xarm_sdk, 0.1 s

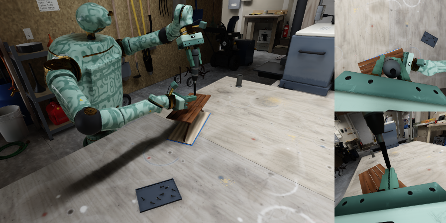R 607 6 190, 63 76 -16, 77 -64 1, 2. L 617 10 360, 31 -26 -91, -64 -77 0, 31. Base. Camera 782 -847 601, -30 82 -48, 95 31 -6
right.set_servo_cartesian([606.5, 6.1, 190.0, 177.9, -80.5, 52.1])
right.set_gripper_position(13)
left.set_servo_cartesian([616.9, 10.3, 360.1, -179.9, -24.1, -39.8])
left.set_gripper_position(241)
base.move(0.0, 0.0, 0.0)

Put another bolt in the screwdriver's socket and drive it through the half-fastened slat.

right.set_servo_cartesian([606.4, 6.1, 191.1, 177.8, -80.8, 52.2])
right.set_gripper_position(0)
left.set_servo_cartesian([616.9, 9.8, 357.4, -179.9, -24.0, -39.8])
left.set_gripper_position(0)
